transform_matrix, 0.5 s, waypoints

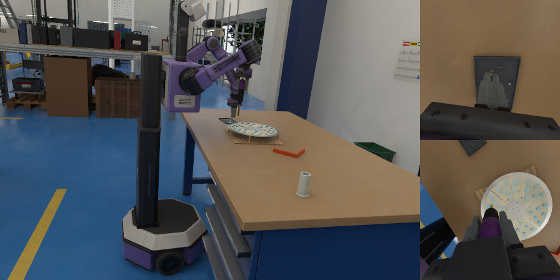R 435 39 283, 7 21 -97, 94 -35 -1, 35. L 505 298 51, 0 1 -100, -99 11 0, 2. Base. Camera -311 -1701 523, 30 91 -29, 95 -29 8
right matrix: 0.346 0.936 0.070 0.435 0.911 -0.352 0.215 0.039 0.226 -0.010 -0.974 0.283; gripper: 0.035
left matrix: -0.115 -0.993 0.004 0.505 -0.993 0.115 0.012 0.298 -0.012 -0.003 -1.000 0.051; gripper: 0.002
base: 0.000 0.000 0.000

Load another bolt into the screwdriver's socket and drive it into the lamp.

right matrix: 0.346 0.936 0.071 0.434 0.911 -0.353 0.214 0.039 0.225 -0.009 -0.974 0.285; gripper: 0.000
left matrix: -0.292 -0.918 -0.268 0.424 -0.682 0.396 -0.615 0.193 0.670 0.003 -0.742 0.069; gripper: 0.000
